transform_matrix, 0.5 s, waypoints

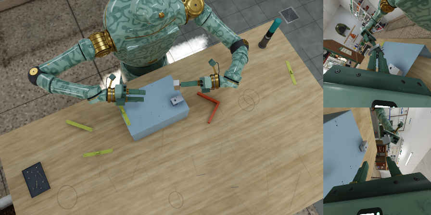R 432 -167 256, 38 90 -20, -7 24 97, 52. L 470 21 277, -39 -91 -17, -34 32 -88, 7. Base. Camera 862 -271 1384, -29 13 -95, 43 90 0
right matrix: -0.920 -0.069 0.385 0.432 0.359 0.240 0.902 -0.167 -0.154 0.968 -0.196 0.256; gripper: 0.052
left matrix: -0.855 -0.345 -0.387 0.470 0.282 0.317 -0.906 0.021 0.435 -0.883 -0.174 0.277; gripper: 0.007
base: 0.000 0.000 0.000

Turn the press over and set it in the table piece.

right matrix: -0.885 -0.254 0.391 0.435 0.359 0.165 0.919 -0.146 -0.298 0.953 -0.055 0.273
left matrix: -0.861 -0.330 -0.387 0.476 0.326 0.225 -0.918 -0.012 0.390 -0.917 -0.086 0.291; gripper: 0.000
